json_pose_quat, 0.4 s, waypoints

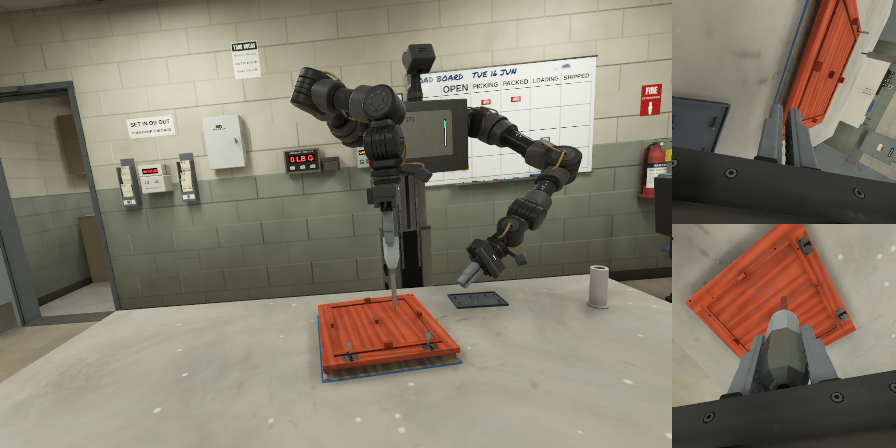R 584 -335 272, 0 1 -100, 89 -46 0, 34. L 489 -89 89, 11 -81 -57, 3 -57 82, 5. Base. Camera 1255 -586 428, -97 18 -16, 20 98 -9
{"right": {"position": [0.584, -0.335, 0.272], "rotation": [0.003, -0.854, -0.520, -0.002], "gripper": 0.034}, "left": {"position": [0.489, -0.089, 0.089], "rotation": [0.461, 0.885, 0.040, 0.041], "gripper": 0.005}, "base": [0.000, 0.000, 0.000]}

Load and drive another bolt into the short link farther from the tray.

{"right": {"position": [0.626, -0.423, 0.264], "rotation": [0.002, -0.854, -0.521, -0.001], "gripper": 0.024}, "left": {"position": [0.483, -0.076, 0.086], "rotation": [0.315, 0.852, 0.407, -0.100], "gripper": 0.008}}
